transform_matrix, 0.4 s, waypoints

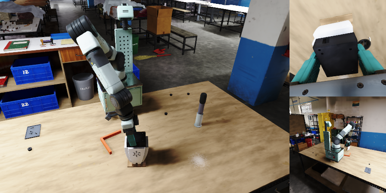R 447 -60 152, 8 19 -98, -94 35 -1, 75. Camera 1102 -277 797, -79 33 -52, 38 93 1
matrix: -0.343 -0.936 0.082 0.447 -0.916 0.352 0.194 -0.060 -0.211 -0.009 -0.977 0.152; gripper: 0.075

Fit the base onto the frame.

matrix: -0.342 -0.936 0.083 0.446 -0.915 0.352 0.195 -0.060 -0.212 -0.010 -0.977 0.151; gripper: 0.065
